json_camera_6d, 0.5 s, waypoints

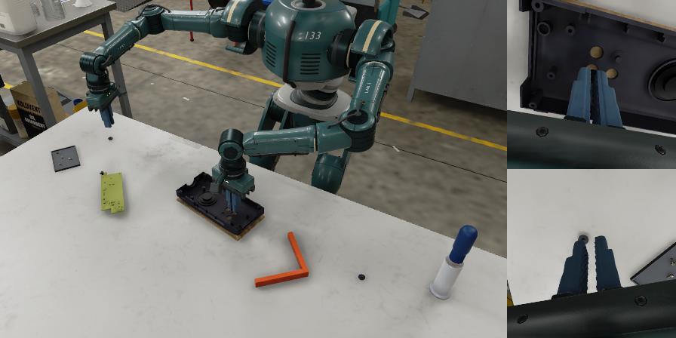R -479 -155 1384, 1 77 64, -19 63 -76, 10. L -54 101 1149, 0 77 64, -77 -41 49, 5. Base. Camera 854, 0 -77 -64
{"right": {"position": [-0.479, -0.155, 1.384], "rotation": [0.981, 0.120, -0.153, -0.195, 0.626, -0.755], "gripper": 0.010}, "left": {"position": [-0.054, 0.101, 1.149], "rotation": [-0.637, 0.490, -0.595, -0.771, -0.409, 0.488], "gripper": 0.005}, "base": [0.000, 0.000, 0.000]}

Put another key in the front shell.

{"right": {"position": [-0.510, -0.149, 1.425], "rotation": [0.962, 0.177, -0.207, -0.273, 0.617, -0.738], "gripper": 0.010}, "left": {"position": [-0.054, 0.101, 1.149], "rotation": [-0.637, 0.490, -0.595, -0.771, -0.408, 0.489], "gripper": 0.000}, "base": [0.000, 0.000, 0.000]}
